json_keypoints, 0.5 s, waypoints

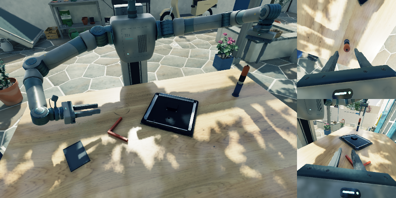R 531 -313 143, -24 93 -28, 97 25 0, 40. L 499 636 284, 0 0 -100, -87 -50 0, 67. Base. Camera 1224 -180 743, -74 17 -64, 25 97 -3
{"right": {"points": [560.4, -424.4, 176.9, 502.0, -320.7, 142.8, 560.4, -305.5, 142.7]}, "left": {"points": [498.4, 636.1, 403.5, 461.1, 614.7, 283.4, 536.2, 657.6, 283.6]}, "base": [0.0, 0.0, 0.000]}

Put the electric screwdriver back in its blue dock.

{"done": true}
